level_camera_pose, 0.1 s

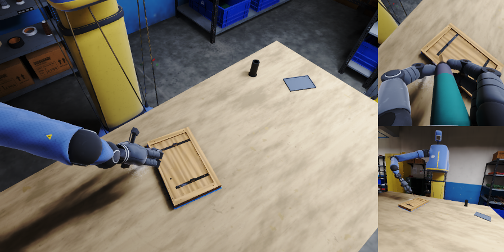R -146 822 487, 31 80 51, 89 -6 -45, 18, tips 0 -21 157, 15 20 159, -15 20 158. Base. Camera 954, 0 80 60, 100 -1 0
R463705372531580551589494455018t500500500i500500500m500500500 B500500500

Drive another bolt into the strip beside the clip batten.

R474702378517589543596494474004t500514492i500490495m500488494
